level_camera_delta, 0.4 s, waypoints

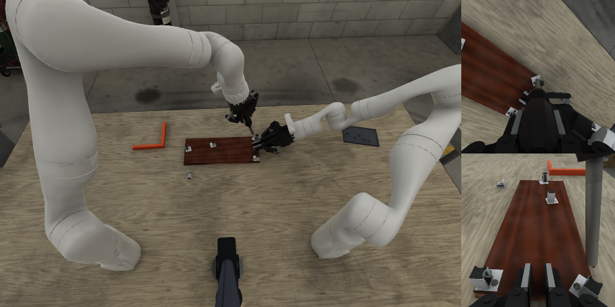R 118 777 551, -88 47 -7, -8 -1 100, 13. L 54 608 559, 24 94 25, 73 -35 59, 28. Camera 813, 0 84 55, 100 0 0

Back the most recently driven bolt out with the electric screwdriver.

R500508500500500498501 L500499500500500500472
